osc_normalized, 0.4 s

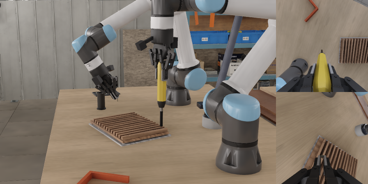R 428 -150 128, -52 2 -85, -68 60 43, 6. L 301 301 303, 0 -1 -100, 37 -93 1, 29. Camera 569 1569 539, -14 -96 -23, -99 15 0

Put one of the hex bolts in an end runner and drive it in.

[-0.036, 0.581, 0.003, -0.297, 0.095, -0.174, 0.85, 0.000, 0.000, 0.000, 0.000, 0.000, 0.000, 0.55]
